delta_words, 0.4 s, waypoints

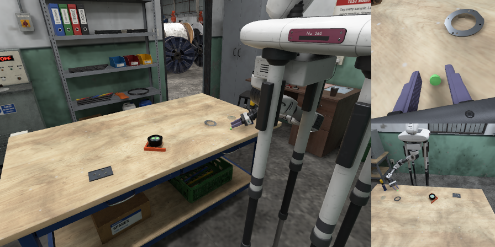R 318 640 1338, -86 50 8, 8 0 100, 37. Base. Camera 678, -1 42 91, 100 2 0

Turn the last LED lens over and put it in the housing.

R left 3 down 11 cw 1 close 9 B500500500
